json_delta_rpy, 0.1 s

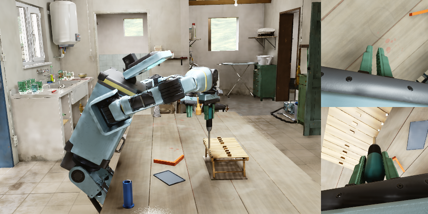R 537 -168 1049, 0 0 -100, -75 -66 0, 31. L 469 254 959, 0 -34 -94, -77 -60 22, 10. Base. Camera 319 -1681 1416, -2 98 -20, 100 1 -3

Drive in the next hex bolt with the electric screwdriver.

{"right": {"position": {"x": -0.3, "y": -0.1, "z": -1.2}, "grip": 0.00}}
